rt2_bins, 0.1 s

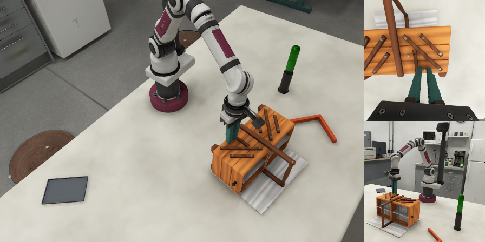R 396 -124 172, 0 0 -100, -26 -96 0, 12. Camera 645 -603 921, -44 45 -78, 77 64 -6

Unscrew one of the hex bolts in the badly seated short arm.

0 128 128 128 128 128 128 236
